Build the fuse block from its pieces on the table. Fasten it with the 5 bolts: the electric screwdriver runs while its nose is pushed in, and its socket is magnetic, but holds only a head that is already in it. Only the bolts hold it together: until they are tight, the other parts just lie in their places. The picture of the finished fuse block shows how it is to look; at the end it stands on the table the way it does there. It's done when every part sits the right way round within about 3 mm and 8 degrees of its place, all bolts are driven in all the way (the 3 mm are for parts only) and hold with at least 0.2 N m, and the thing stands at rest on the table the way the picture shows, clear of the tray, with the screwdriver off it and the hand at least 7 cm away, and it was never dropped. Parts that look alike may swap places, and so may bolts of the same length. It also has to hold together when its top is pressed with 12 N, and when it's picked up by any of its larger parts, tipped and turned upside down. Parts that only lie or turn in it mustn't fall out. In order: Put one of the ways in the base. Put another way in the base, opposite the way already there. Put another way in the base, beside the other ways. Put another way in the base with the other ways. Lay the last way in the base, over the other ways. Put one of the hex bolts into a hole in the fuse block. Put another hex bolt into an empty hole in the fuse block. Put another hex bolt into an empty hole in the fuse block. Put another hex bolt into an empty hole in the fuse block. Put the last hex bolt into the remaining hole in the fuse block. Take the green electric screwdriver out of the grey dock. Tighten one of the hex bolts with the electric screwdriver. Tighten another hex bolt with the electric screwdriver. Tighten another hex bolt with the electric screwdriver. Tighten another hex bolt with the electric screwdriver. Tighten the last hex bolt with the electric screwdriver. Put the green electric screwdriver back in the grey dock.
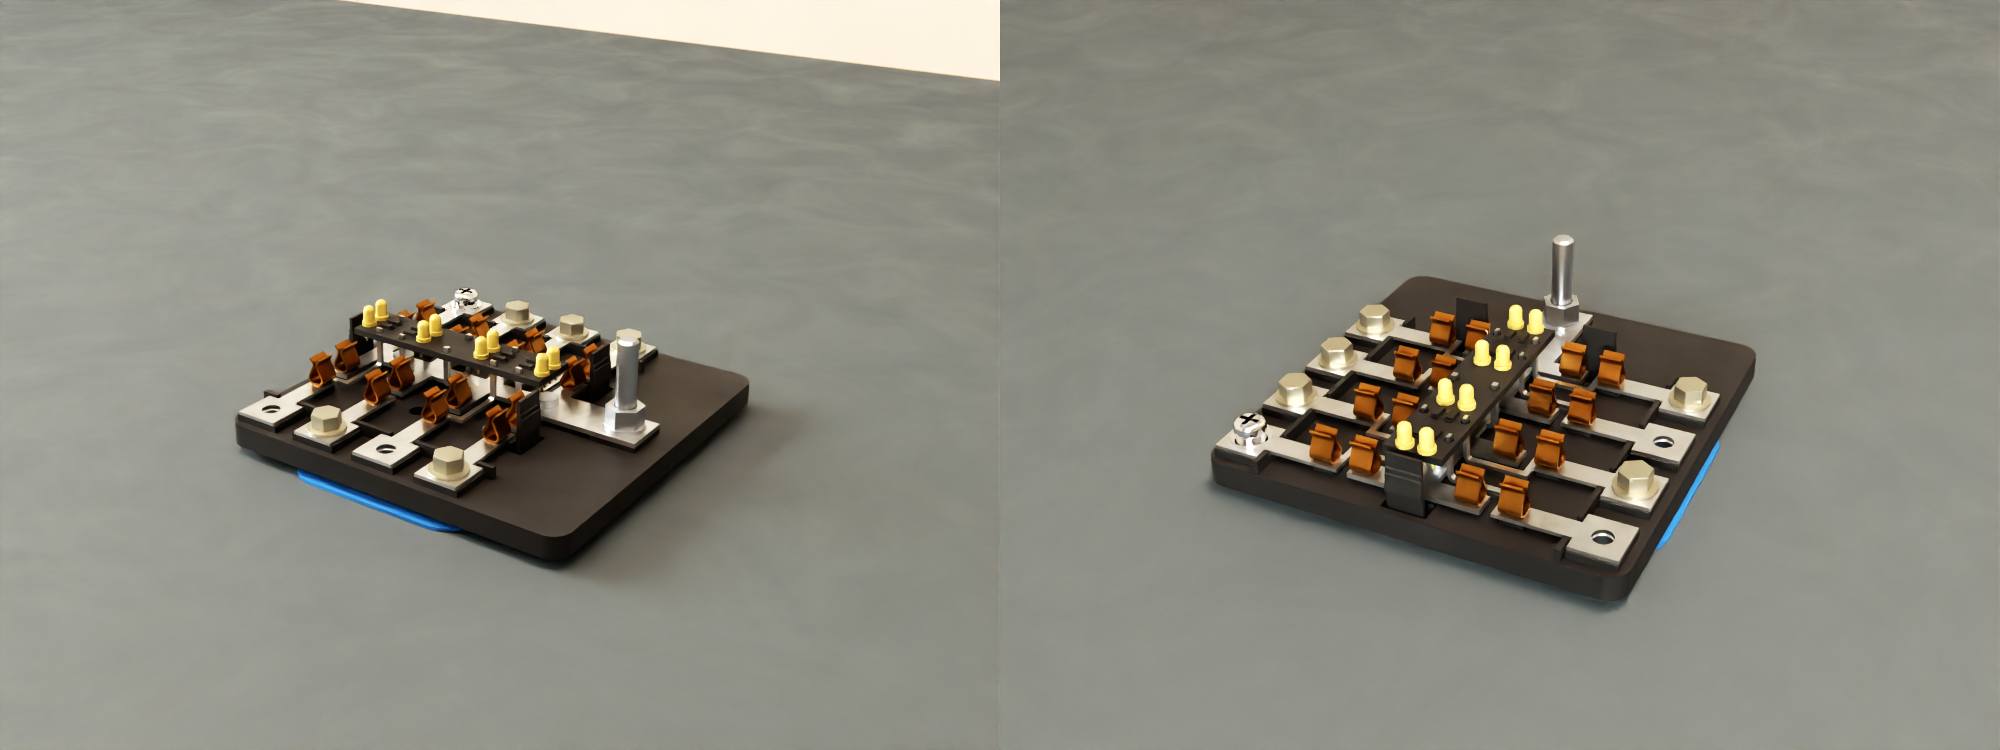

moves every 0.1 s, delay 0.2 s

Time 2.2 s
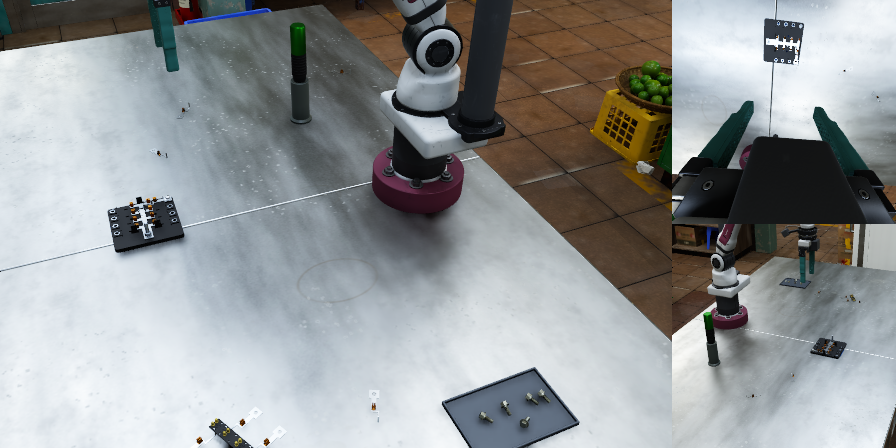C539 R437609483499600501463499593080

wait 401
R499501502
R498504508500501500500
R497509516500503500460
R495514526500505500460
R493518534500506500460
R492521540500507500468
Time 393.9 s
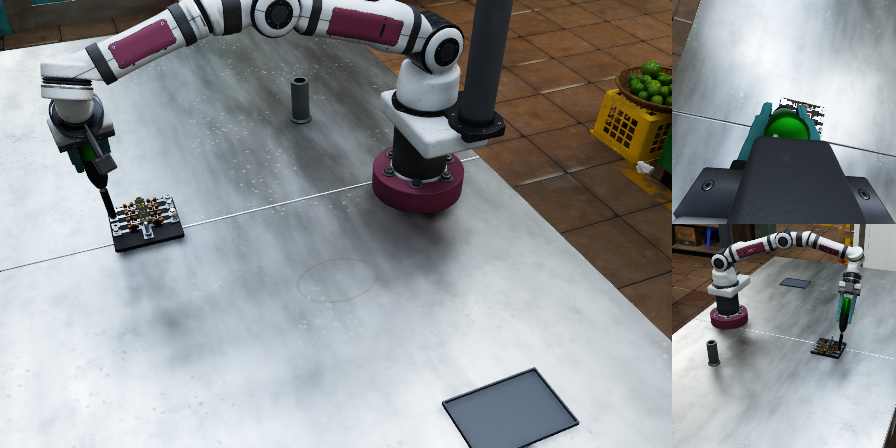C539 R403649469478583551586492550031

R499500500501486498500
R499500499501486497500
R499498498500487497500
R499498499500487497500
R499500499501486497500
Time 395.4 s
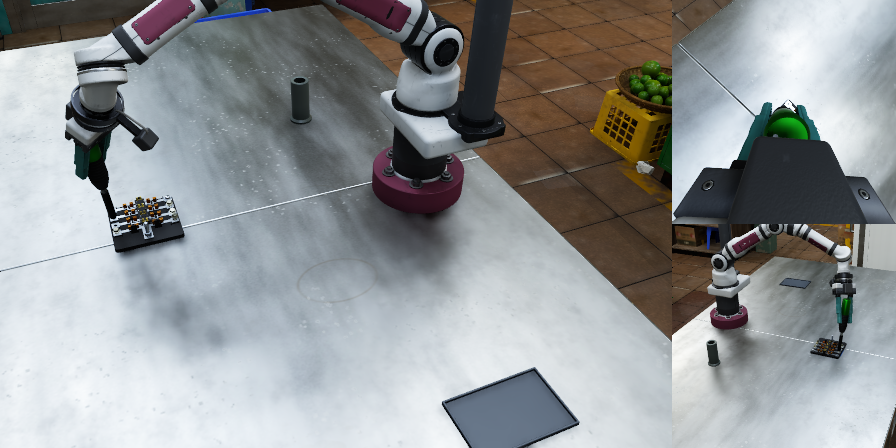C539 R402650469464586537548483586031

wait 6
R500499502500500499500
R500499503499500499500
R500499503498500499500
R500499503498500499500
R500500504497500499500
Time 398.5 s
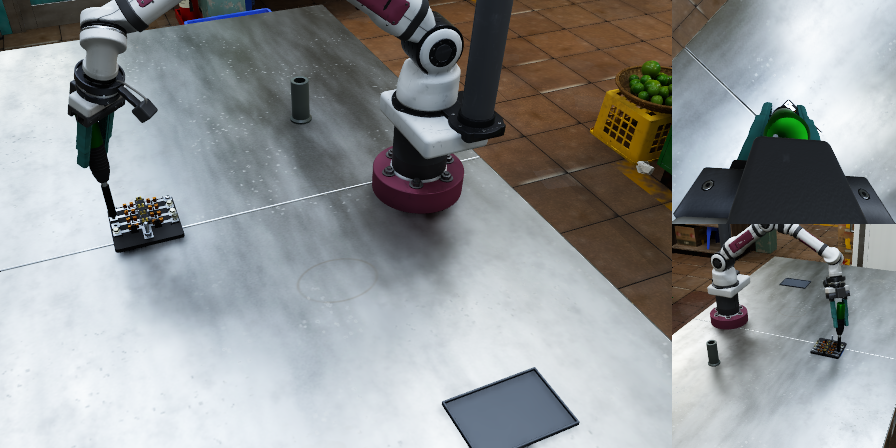C539 R400650475467593518548500588031

hold
R501504500
hold
hold
hold
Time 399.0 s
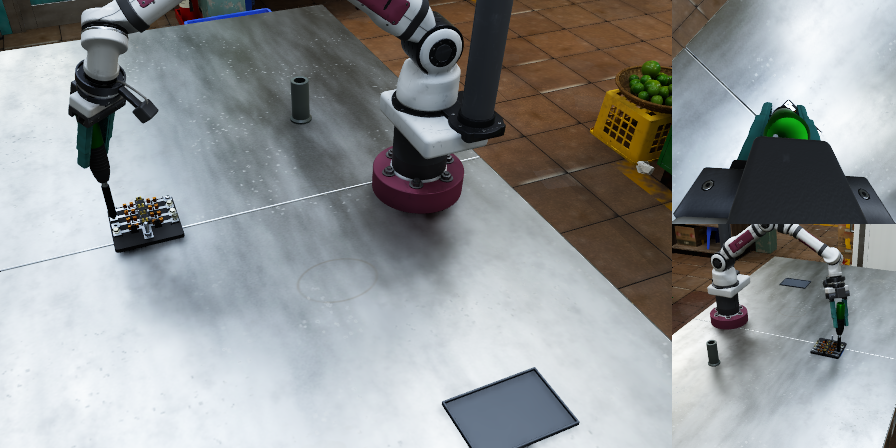C539 R400650475467593518548500588031

hold
hold
R501504500
hold
hold
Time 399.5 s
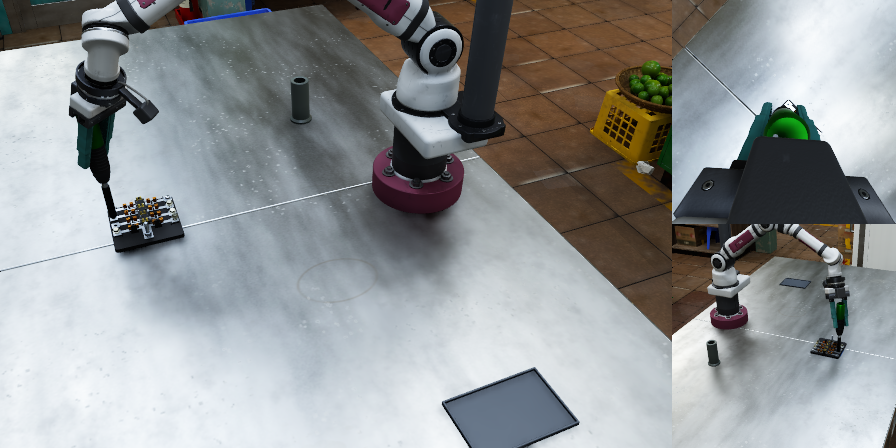C539 R401650475467592518548500588031

R500503500
hold
hold
R501504500
hold
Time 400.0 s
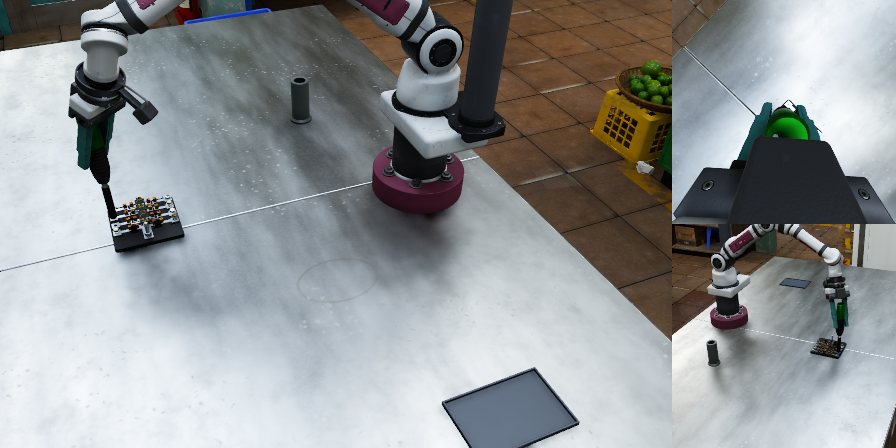C539 R400651475467593518548500588031

hold
hold
hold
hold
R501503500
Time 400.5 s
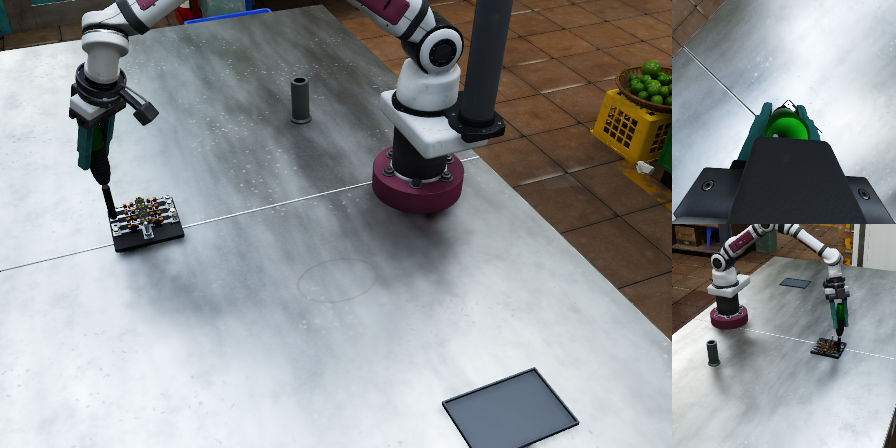C539 R400651475467593518548500588031

hold
R501503500
hold
hold
R500503499
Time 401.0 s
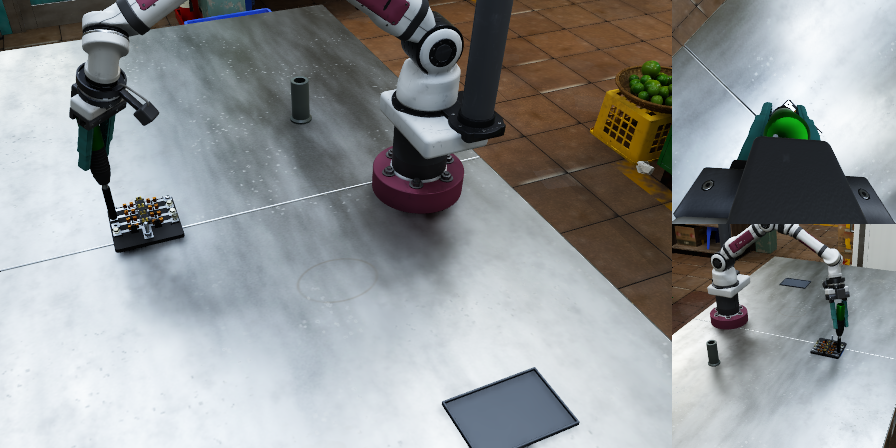C539 R401651475467593518548500588031

hold
hold
hold
hold
hold
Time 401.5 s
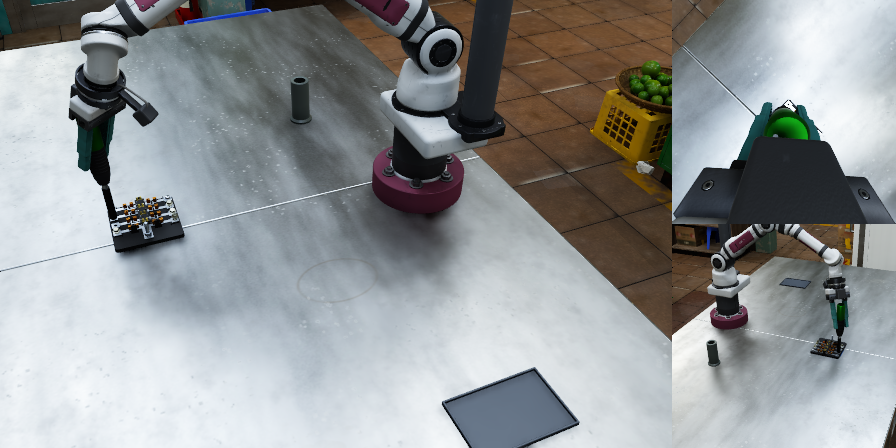C539 R400651475467593519548499588031

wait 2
R501501500499499500500
R501499500499498500500
R501497500500497500500
R500496500
R500494500
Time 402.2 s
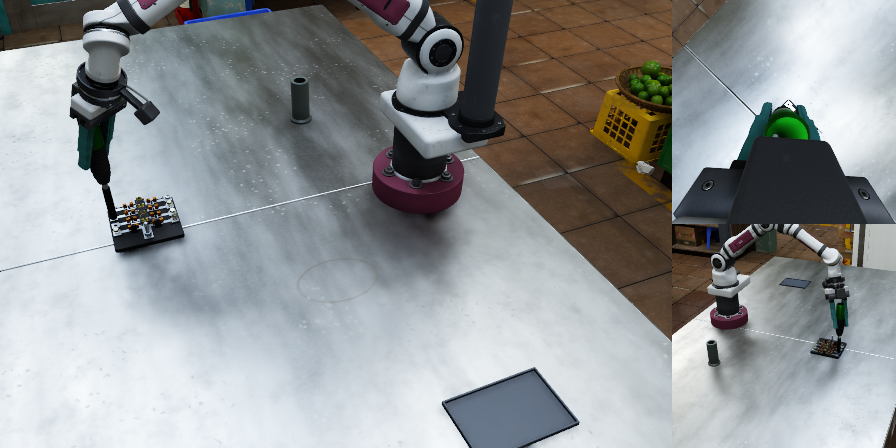C539 R401651475466593518547500588031

R500490500500500499500
R500491500
hold
hold
hold
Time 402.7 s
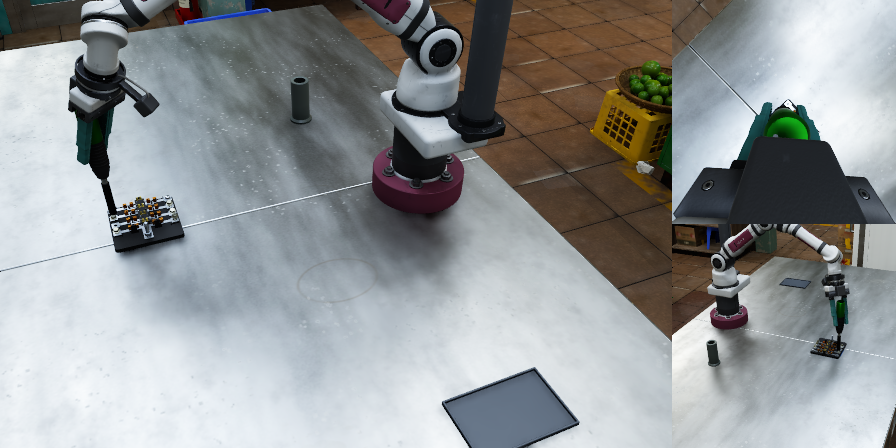C539 R401648475467593517545500589031

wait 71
R500498499
R501495498
R502492496501502501500
R504491491503506501500
R506492484504509501500
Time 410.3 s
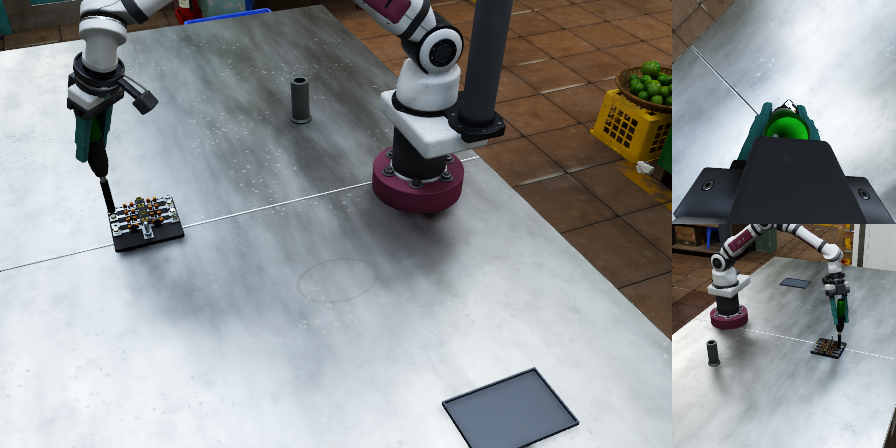C539 R401646475466593517545500589031

R508495478505512501500
R509499477506512502500
R509504479505511502500
R506507485503508501500
R503507492
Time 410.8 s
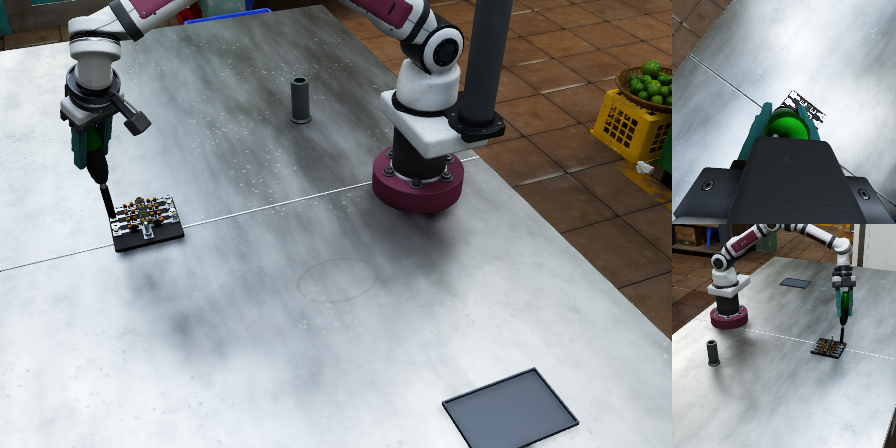C539 R404644465468590532561494579031

R501505497500501500500
hold
R500500500
hold
hold
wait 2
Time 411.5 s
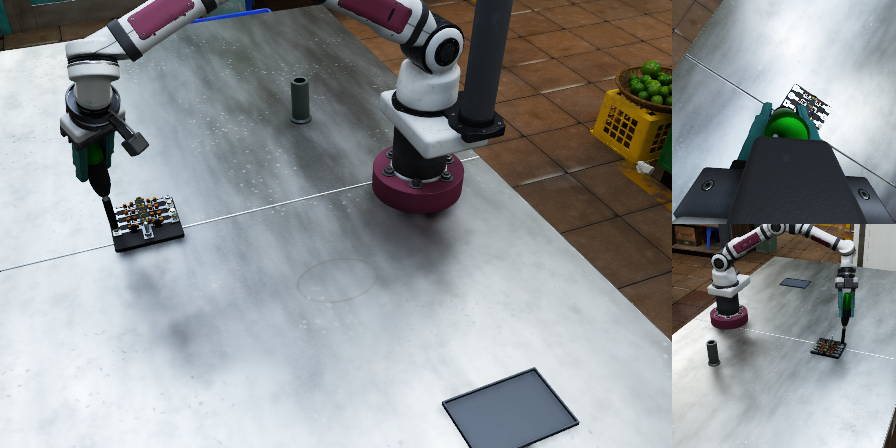C539 R405647462470589535566493575031

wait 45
R500500500500502500500
R500501501500504500500
R500502501500504500500
hold
R500501500500501500500
R500501500
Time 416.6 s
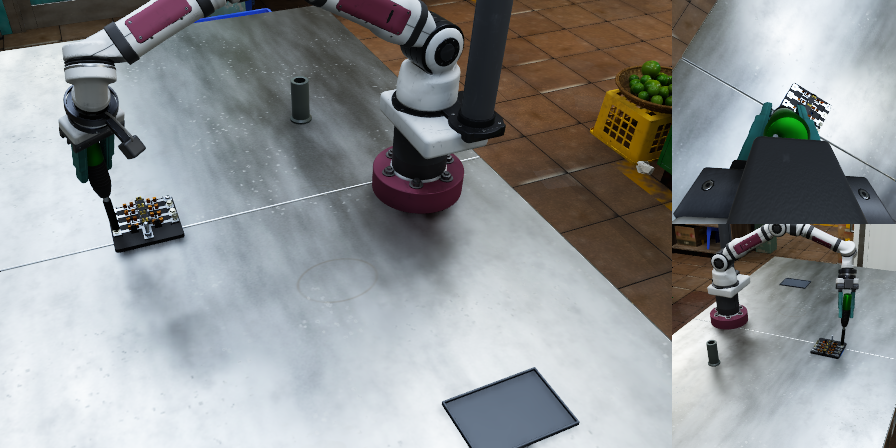C539 R405648462472589536569493572031

R500501499500498500500
R500500499500495500500
R500500500500493499500
R500499499500492499500
R500499499500494499500
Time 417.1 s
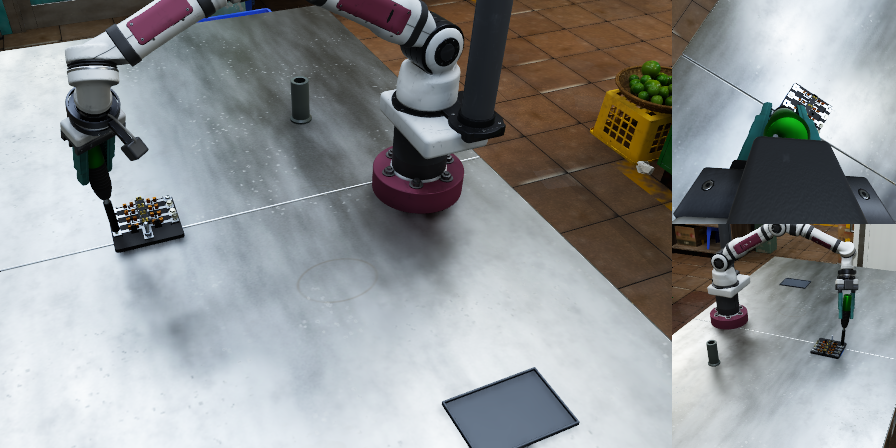C539 R405649462470589535566493575031

R500500500
R500501500500499500500
R500501500
hold
R500500500
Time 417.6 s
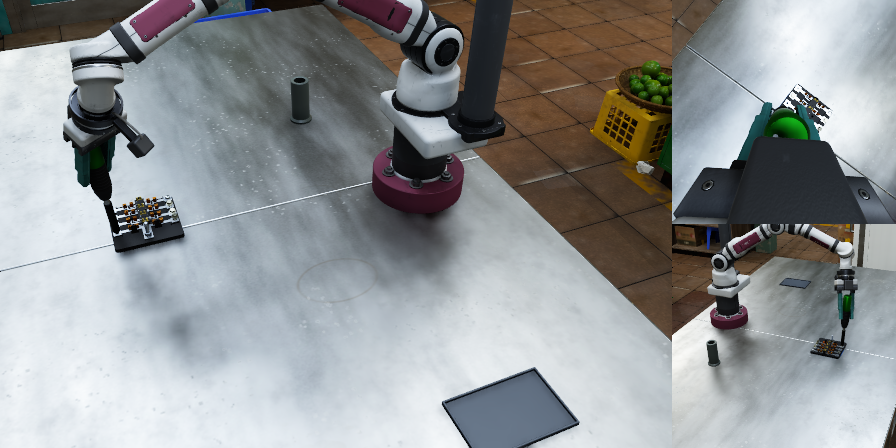C539 R405649462469589533560492580031

hold
R500500499
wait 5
R500500500
R500500501498500500500
R500500502497500500500
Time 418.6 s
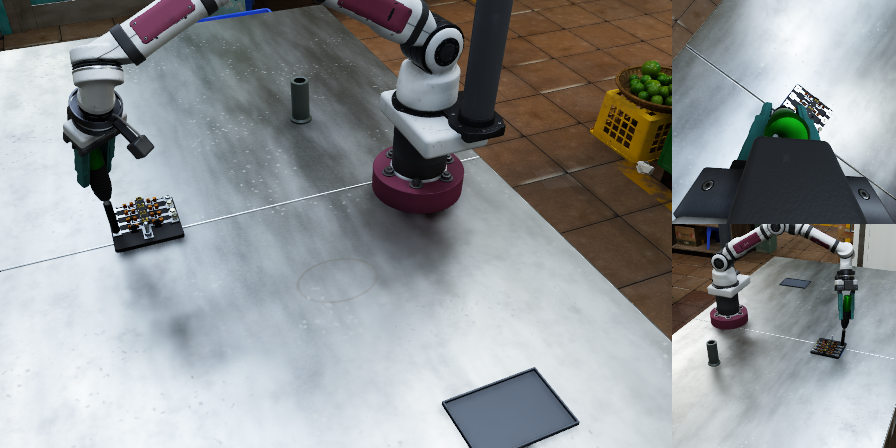C539 R405649462469589533560491579031

R500500503497500499500
R500500504497500499500
R500500504496500499500
R500500504497500499500
R500500504497501499500
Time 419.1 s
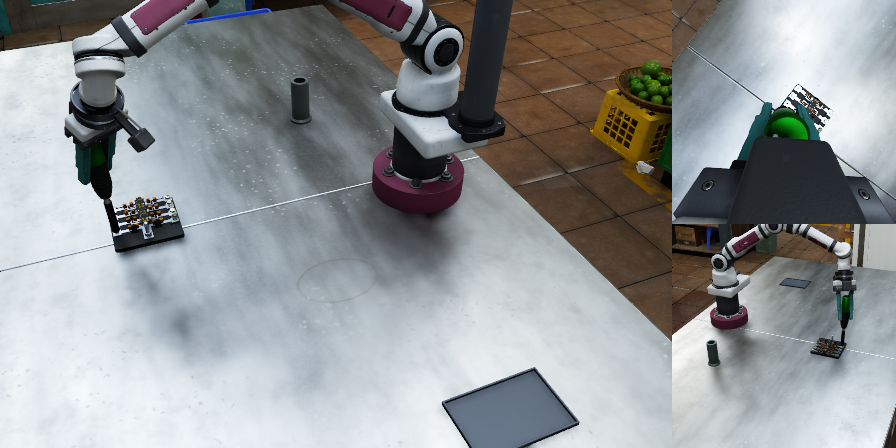C539 R405649463469591529560495580031

R500500503497501499500
R500500503497500499500
R500501502
R500502501
R500503501499500500500
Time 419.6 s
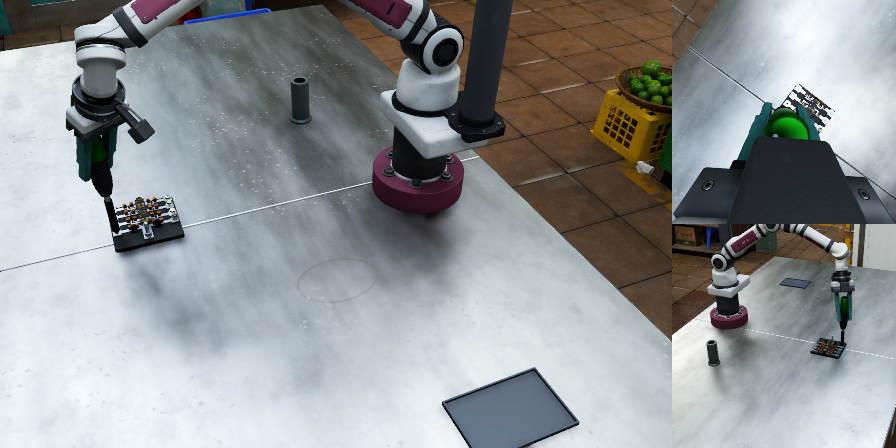C539 R405649465470592523560499580031

R500504501
R500504501
hold
R500503500
hold
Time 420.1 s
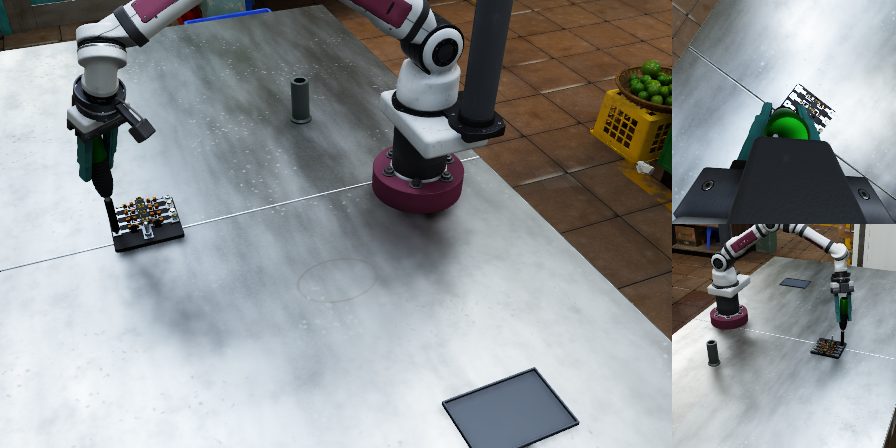C539 R405650466470593522560500580031

hold
R500503500
hold
hold
R500503500
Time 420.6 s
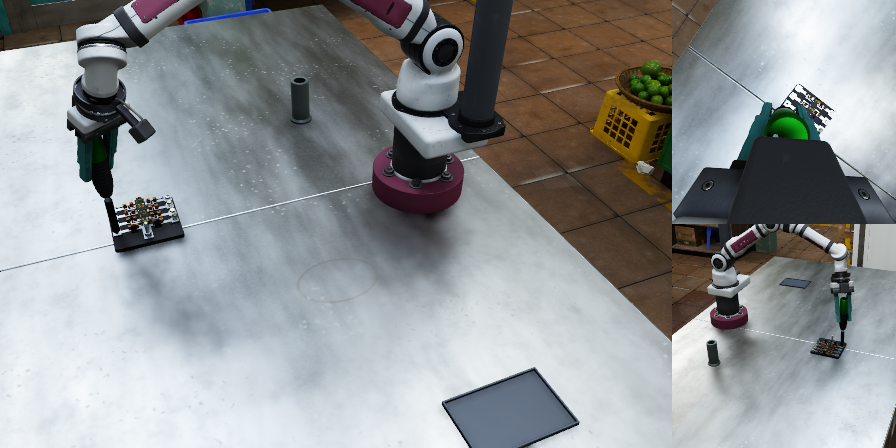C539 R405650466470593523560500580031

hold
R500503500
hold
hold
hold
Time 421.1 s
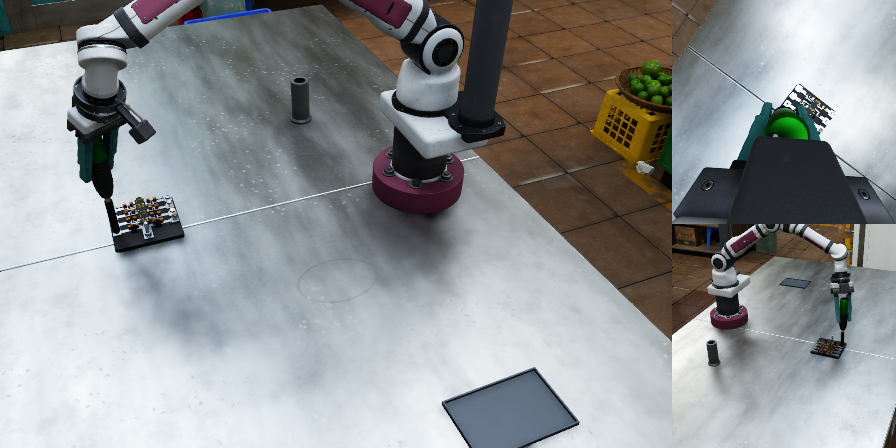C539 R405650466470593523560500580031

R500503500
hold
R500503500
hold
hold
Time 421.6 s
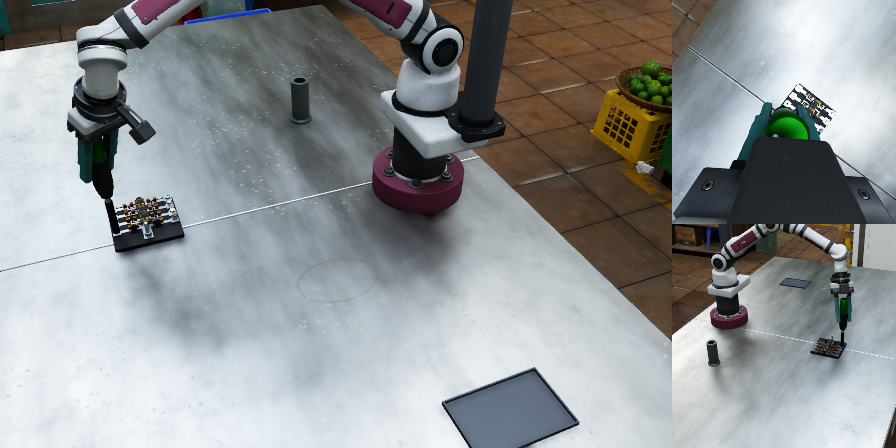C539 R405651466470593523560500580031

R500503500
hold
R500503500
hold
R500503500
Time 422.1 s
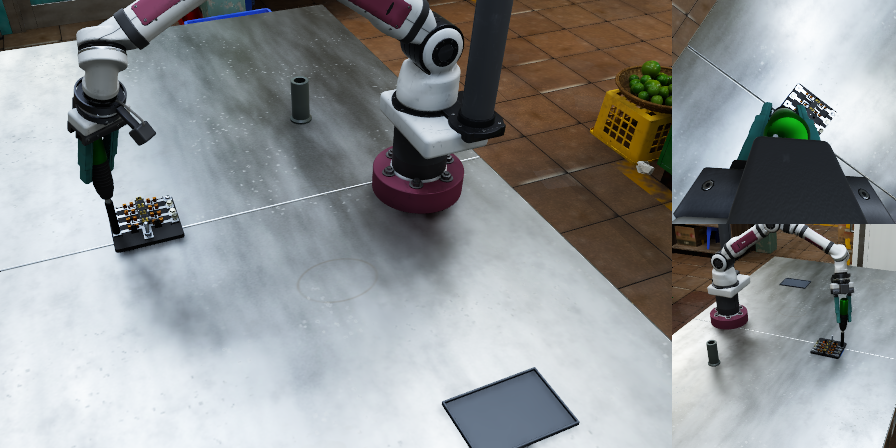C539 R405651466470593523560500580031

hold
hold
hold
R500503500
hold
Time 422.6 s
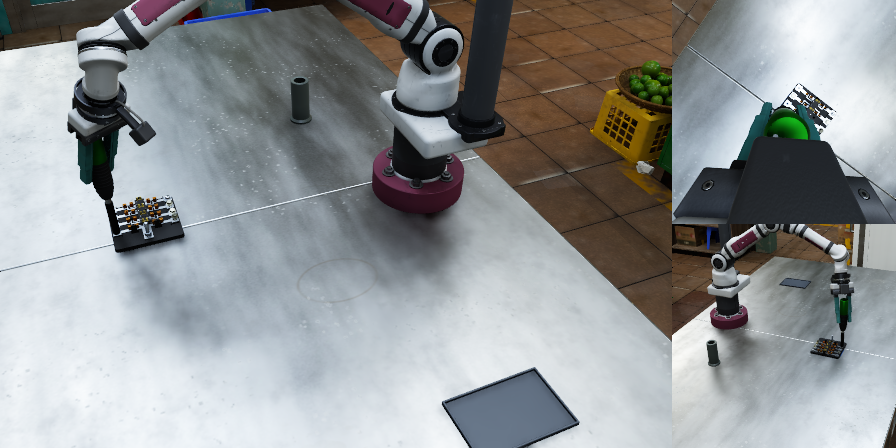C539 R405651466470593523560500580031

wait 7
R500500500500499500500
R500498499500497500500
R500497500
R500496500
R500492500
R500490500
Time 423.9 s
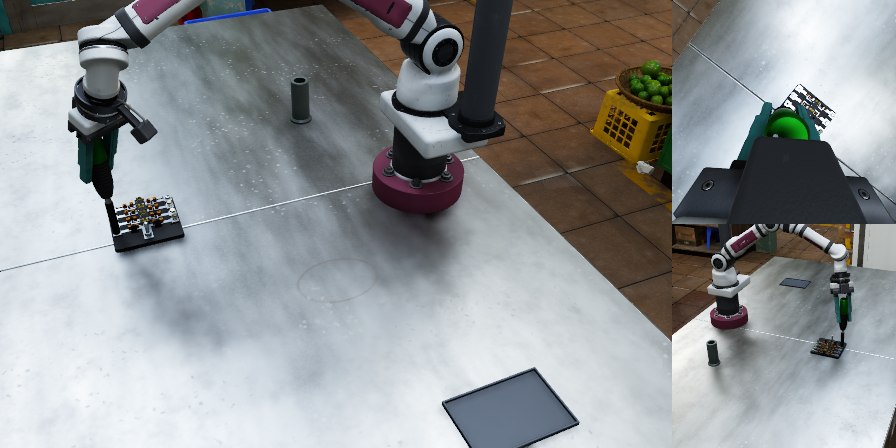C539 R405651465469593522558500582031

R500493500
hold
hold
hold
hold
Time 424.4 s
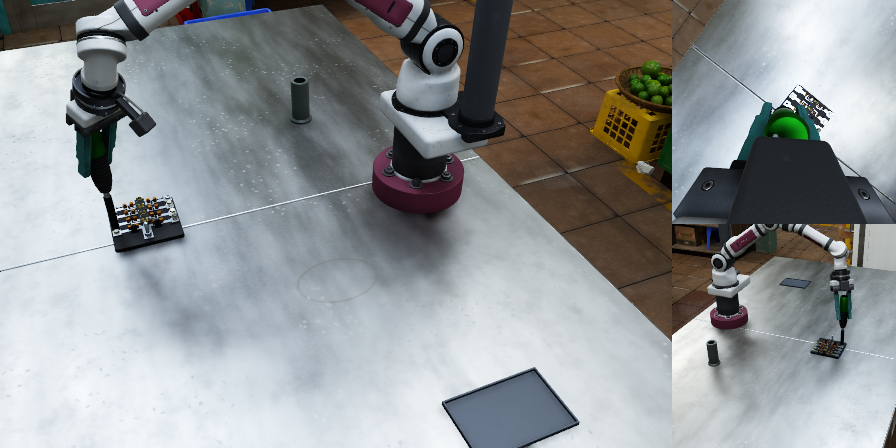C539 R405648465469593522558500582031

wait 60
R501497500
R502493501
R507490503499502500500
R514489508497507500500
R523490514495511501500
R531493520493515501500
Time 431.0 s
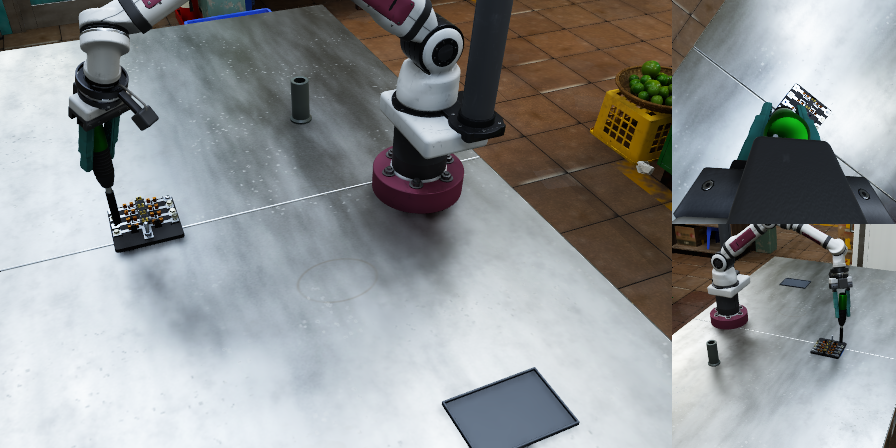C539 R407645466469593521560501580031

R537498524491518501500
R540502526491519501500
R537506524492518502500
R530510520494514501500
R521511513496510500500
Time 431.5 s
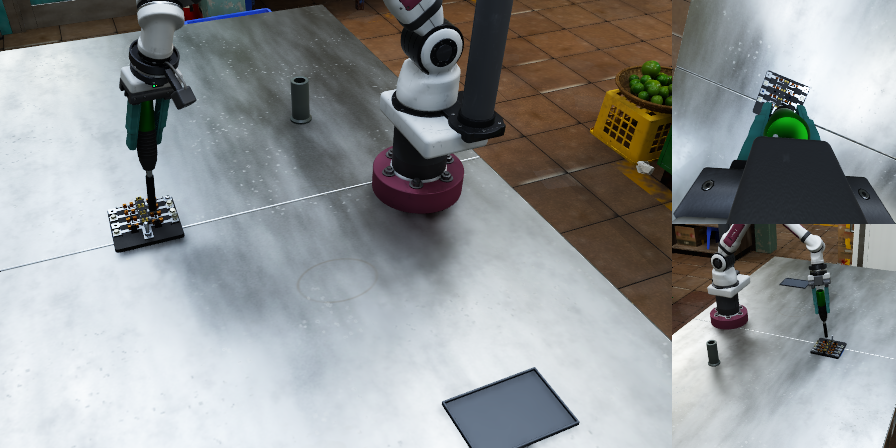C539 R424644477470594516579515559031

R512509507498506500500
R505506502
R501503500
hold
hold
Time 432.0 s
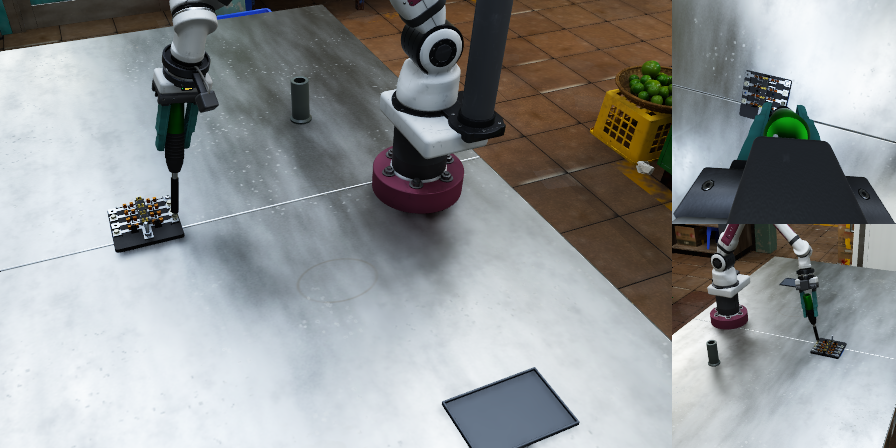C539 R432649482471595514586519547031

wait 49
R500500499
R499501499500499500500
hold
R499501500
R500501500
R500501500500499500500
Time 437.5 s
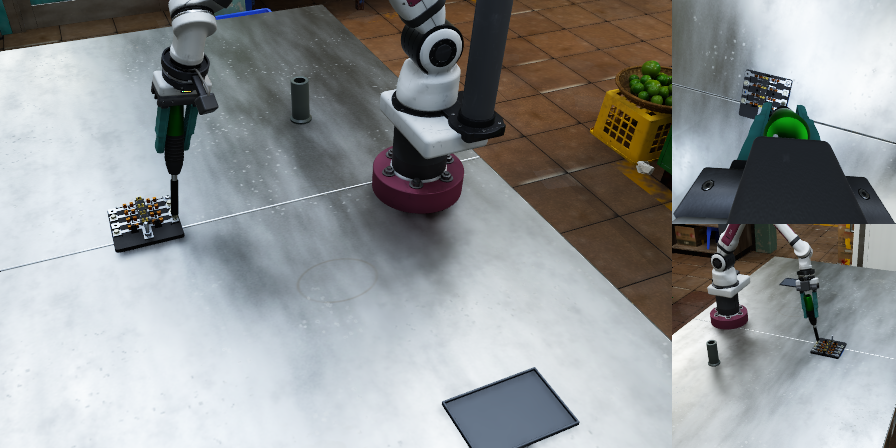C539 R432649482471595514586519548031

R500500500500496501500
R499499500501493502500
R500498500501492502500
R500499500501493501500
hold
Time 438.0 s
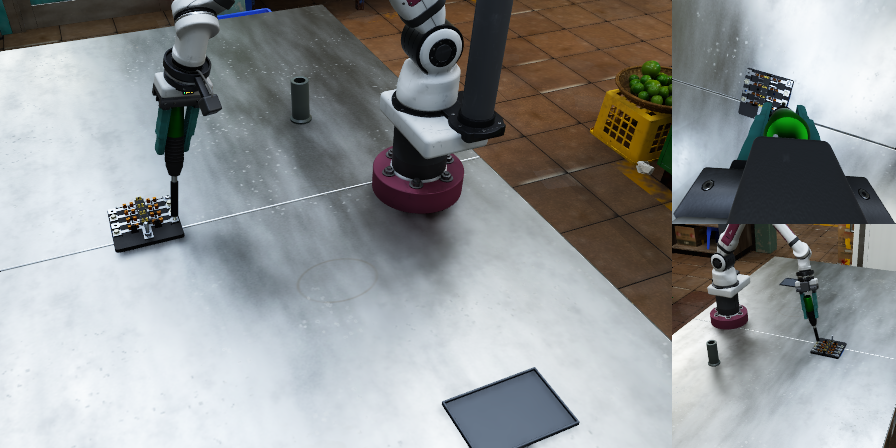C539 R432650481469594513582520553031

R501501500
R500501499
hold
hold
R500500500
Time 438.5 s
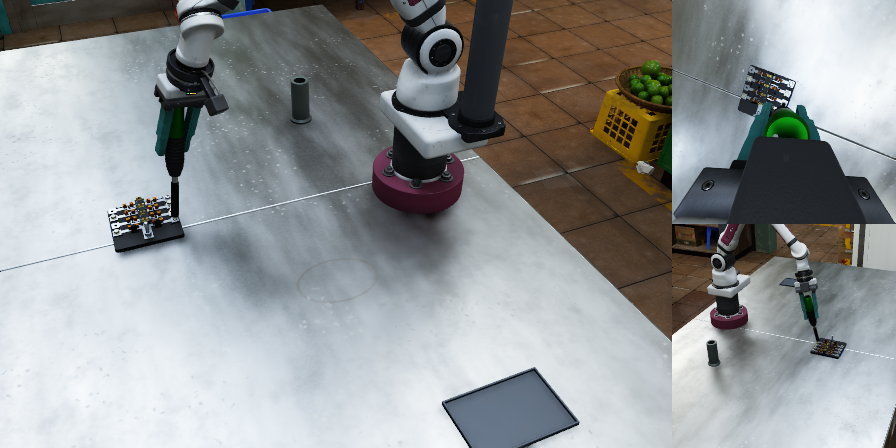C539 R432650481467594512579520558031

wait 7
R500499499501500500500
R499499497502500499500
R498499497503500499500
R498499497503500499500
R498499497502500499500
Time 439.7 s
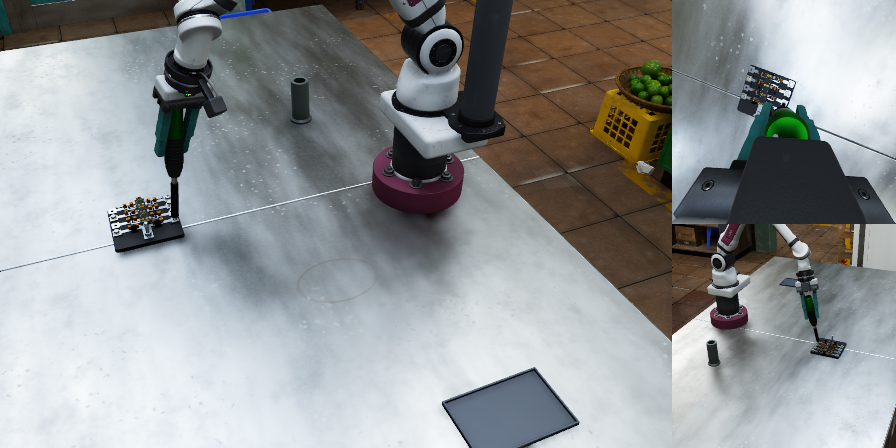C539 R431650481468594513579518558031

R498499497503500499500
R498500496503500499500
R498500496503500499500
R498500497503500499500
R499500497503500499500
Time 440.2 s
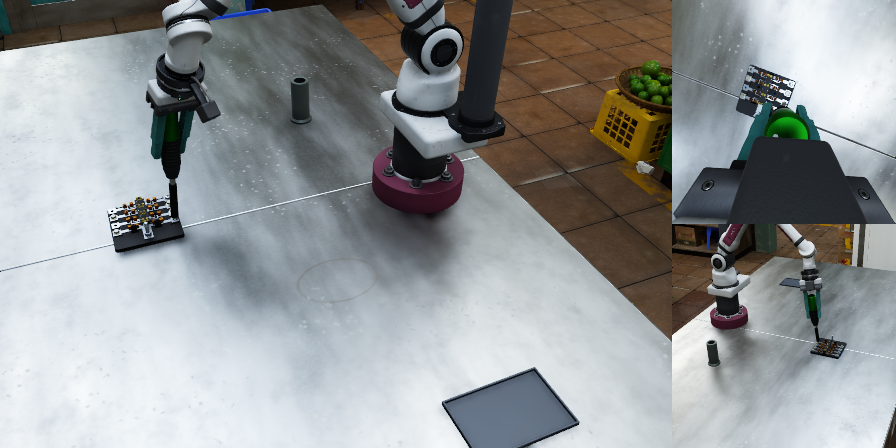C539 R430650479471594519580513559031

R499500497503500498500
R498500496503500498500
R498500496503499498500
R499500496503499498500
R499500497502500499500
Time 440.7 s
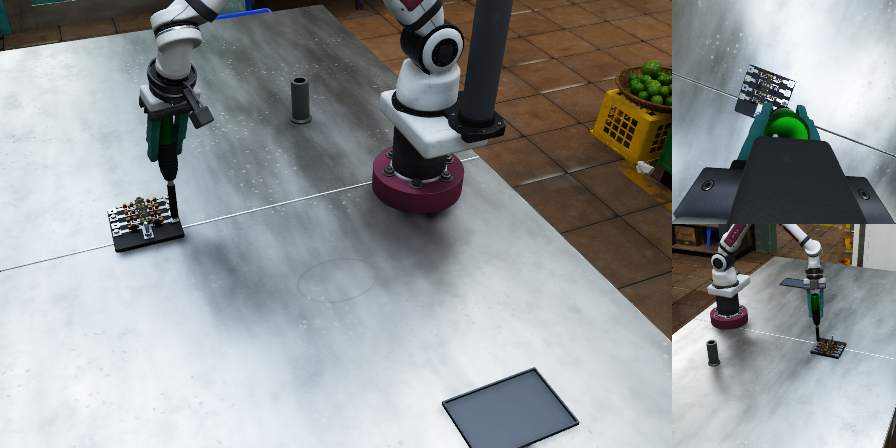C539 R430649477474593524580507560031

R499500497502500498500
R499500497503500498500
R499501497
R499502499501500499500
R500504499
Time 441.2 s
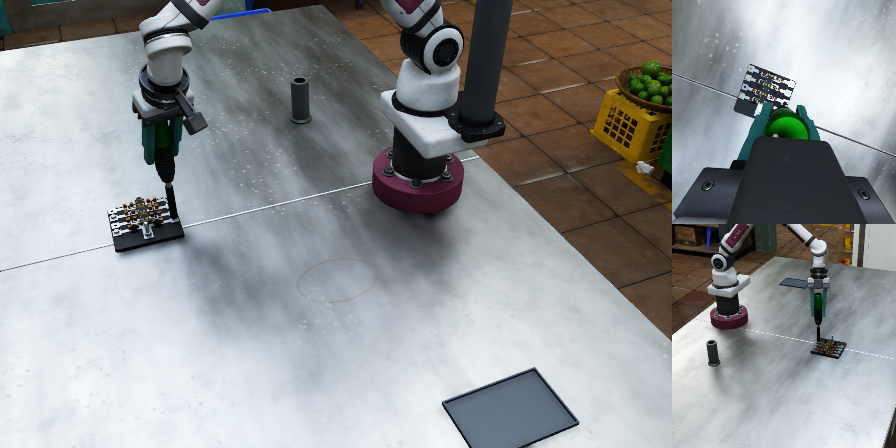C539 R429649475476593529580502560031

hold
R500503500
R500503500
R500503500
hold
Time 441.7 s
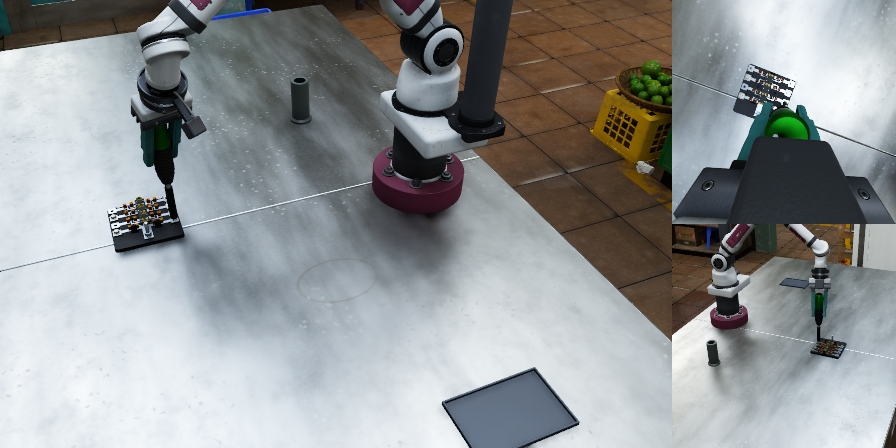C539 R428650475477592530580500560031

R499503500
hold
hold
hold
R500503500
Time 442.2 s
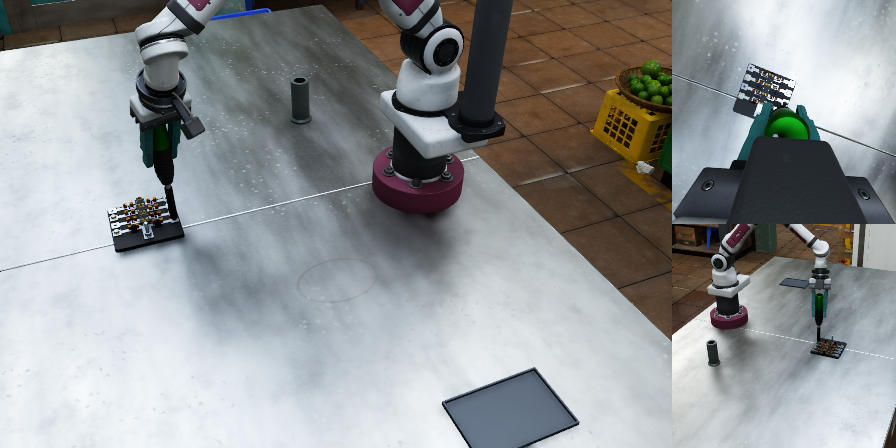C539 R428650475477593530580500560031

hold
hold
R500503500
hold
hold
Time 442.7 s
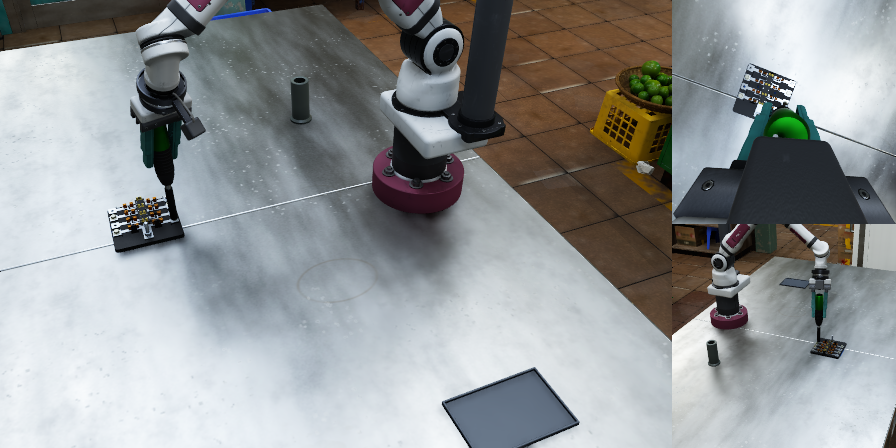C539 R428650475477593530580500560031

hold
hold
R500503500
hold
hold
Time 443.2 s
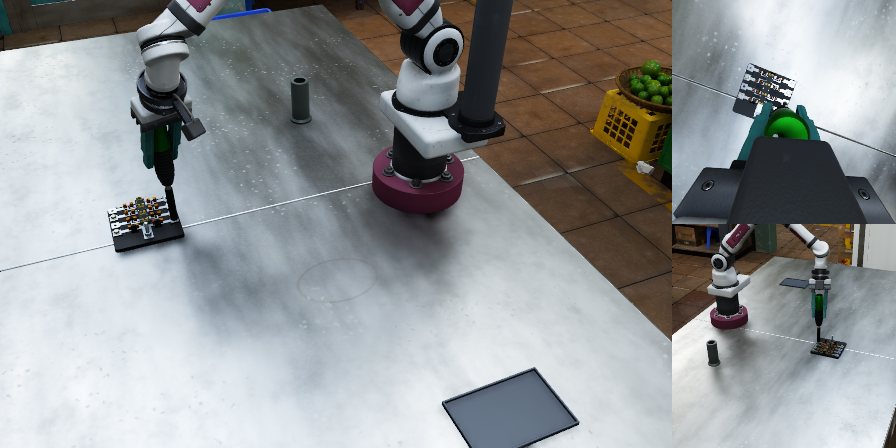C539 R428651475477593530580500560031

R500503500
hold
hold
hold
hold
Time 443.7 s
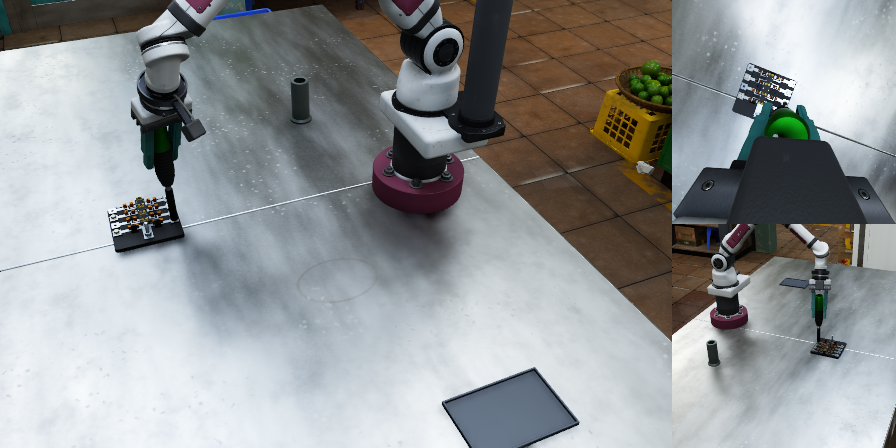C539 R428651475477593530580500560031

hold
hold
R500503500
hold
hold
